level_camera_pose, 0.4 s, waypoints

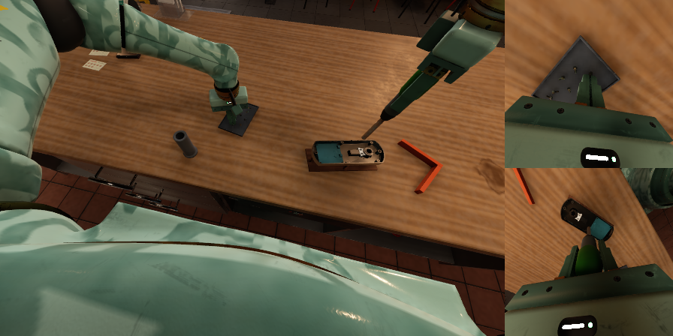R 286 232 250, 0 100 0, -70 0 -72, 35. L -71 476 404, 0 100 0, -99 0 -14, 2. Base. Camera 491, 0 91 41, 100 0 0
R572558313500600500430500428035 L482619351500600500401500486002 B500500500

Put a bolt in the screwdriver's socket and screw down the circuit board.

R572558313500600500430500428025 L482618351500600500401500486000
